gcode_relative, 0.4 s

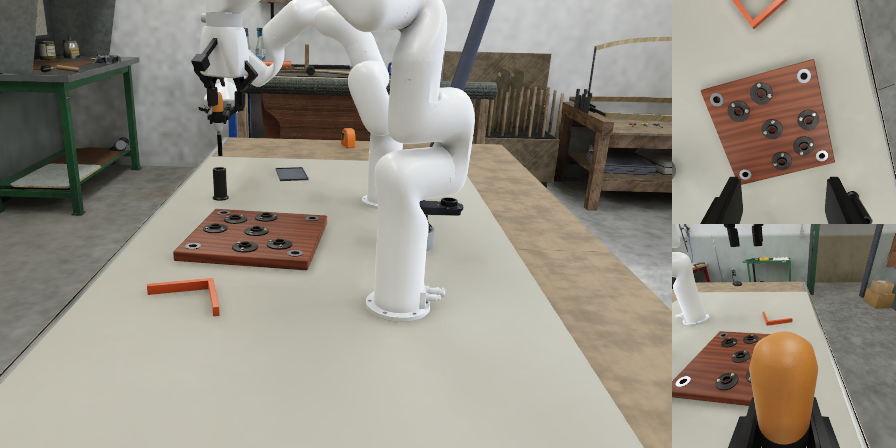R 542 -339 247, -3 95 -30, 100 3 -1, 31. L 438 60 359, 2 0 -100, 94 -35 1, 60. Camera 164 1414 565, 2 -94 -34, -100 -3 2

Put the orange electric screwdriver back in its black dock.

T1 G91 G1 X2.8 Y-3.5 Z-57.2 A0.0 B0.0 C0.0 S20.0
